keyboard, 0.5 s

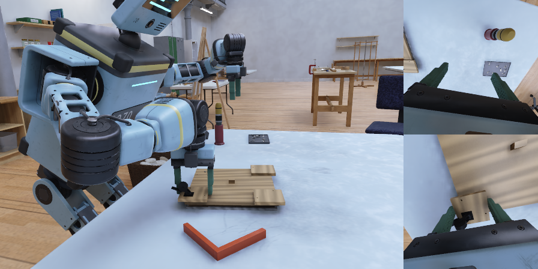R -34 341 759, -1 100 -1, 99 1 -12, 74. L 133 152 1253, 0 100 0, 31 0 95, 100. Base. Camera 385, -1 24 97, 100 4 0

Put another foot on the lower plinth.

R> d1 f3 x10
